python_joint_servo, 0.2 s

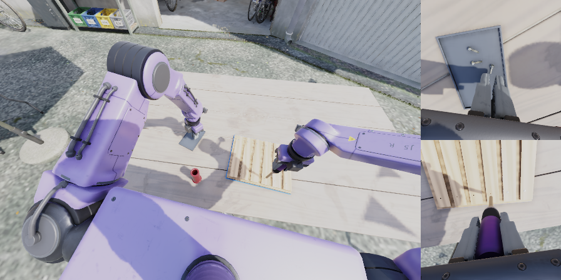R joints 141 52 34 137 82 74 42, 353 -202 959, 0 0 -100, 7 -100 0, 30. L joints 119 -8 2 92 10 -34 160, 503 193 802, -4 3 -100, -59 -81 0, 8. Torso joints 768. Base. Camera 116 15 1468, 49 11 -86, 22 -97 0
right.servo_j([2.463, 0.914, 0.600, 2.390, 1.439, 1.285, 0.734])
right.gripper.move(0.030)
left.servo_j([2.073, -0.139, 0.042, 1.601, 0.170, -0.594, 2.796])
left.gripper.move(0.008)
torso.move(0.768)
base.move(0.000, 0.000, 0.000)

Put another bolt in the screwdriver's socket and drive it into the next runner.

right.servo_j([2.427, 0.899, 0.598, 2.377, 1.422, 1.257, 0.754])
right.gripper.move(0.021)
left.servo_j([2.024, -0.136, 0.038, 1.571, 0.153, -0.572, 2.765])
left.gripper.move(0.009)
